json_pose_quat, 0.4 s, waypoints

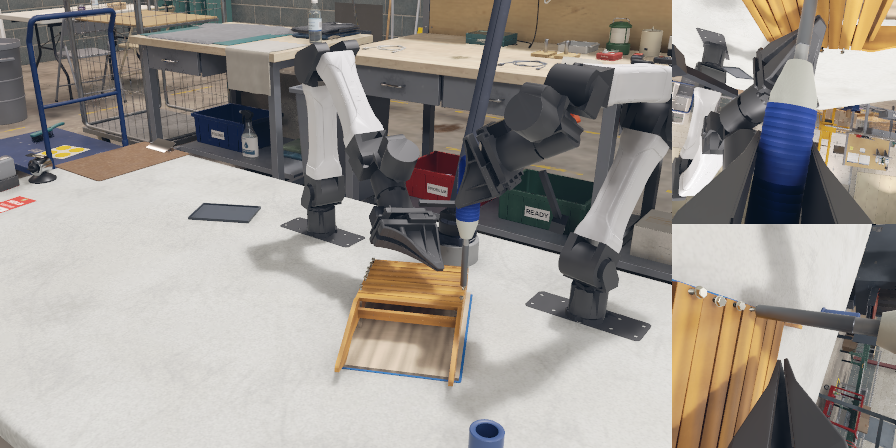R 235 107 106, 53 68 -50, 17 50 85, 3. L 217 144 224, 11 -86 -49, 99 12 1, 37. Camera 1151 657 618, -71 -59 -38, -64 77 -2
{"right": {"position": [0.235, 0.107, 0.106], "rotation": [0.202, 0.209, 0.841, 0.457], "gripper": 0.003}, "left": {"position": [0.217, 0.144, 0.224], "rotation": [0.380, 0.573, 0.646, -0.332], "gripper": 0.037}}

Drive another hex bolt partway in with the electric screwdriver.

{"right": {"rotation": [0.202, 0.209, 0.840, 0.457]}, "left": {"position": [0.217, 0.143, 0.224], "rotation": [0.380, 0.575, 0.644, -0.333], "gripper": 0.027}}
